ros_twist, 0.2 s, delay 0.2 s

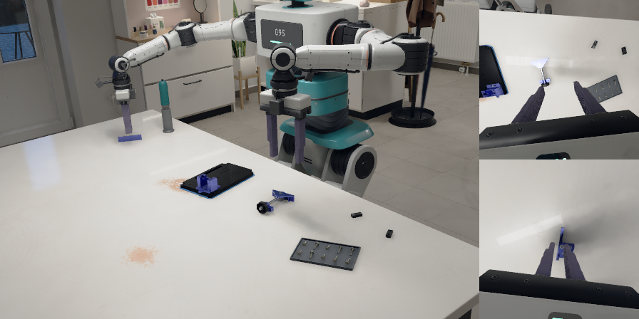R 475 -547 50, 0 0 -100, -47 -89 0, 22. L 420 330 178, 0 1 -100, -21 98 0, 72. Base. Camera 1251 1300 703, -53 -76 -38, -80 59 -6

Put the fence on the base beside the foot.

right_twist: {linear: {x: 0.000, y: 0.001, z: -0.047}, angular: {x: 0.00, y: 0.00, z: 0.00}}
right_gripper: {position: 0.022}
left_twist: {linear: {x: 0.000, y: 0.000, z: 0.000}, angular: {x: 0.00, y: 0.00, z: 0.00}}
left_gripper: {position: 0.072}
cmd_vel: {linear: {x: 0.000, y: 0.000}, angular: {z: 0.00}}
